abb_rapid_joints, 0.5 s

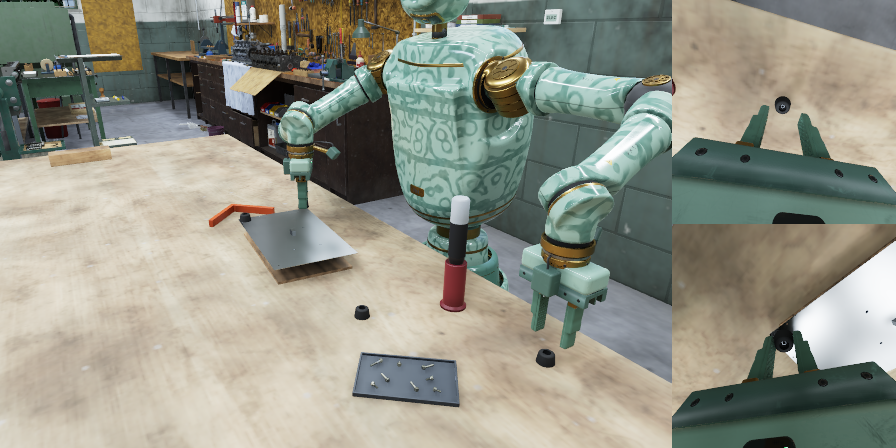R joints 68 25 -65 109 113 -136 -26, 455 -89 825, 0 0 -100, 50 86 1, 26. L joints 63 93 -70 85 119 -85 17, 377 622 818, -1 -1 -100, -1 100 -1, 42. Torso joints 238. Base. Camera 959 1029 1251, -44 -82 -37, -88 48 -2
T_ROB_R: MoveAbsJ [68.2,24.9,-64.9,109.0,113.5,-136.0,-26.1], vmax, fine, tool0;
T_ROB_R: g_MoveTo 26.1;
T_ROB_L: MoveAbsJ [63.2,92.9,-69.9,84.9,118.8,-85.1,16.5], vmax, fine, tool0;
T_ROB_L: g_MoveTo 41.8;
Set_torso [238.2];
Set_base [0.0,0.0,0.0];

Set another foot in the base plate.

T_ROB_R: MoveAbsJ [68.0,24.9,-64.9,108.9,113.3,-136.0,-26.2], vmax, fine, tool0;
T_ROB_R: g_MoveTo 20.2;
T_ROB_L: MoveAbsJ [62.9,92.5,-70.1,84.7,118.4,-84.2,16.3], vmax, fine, tool0;
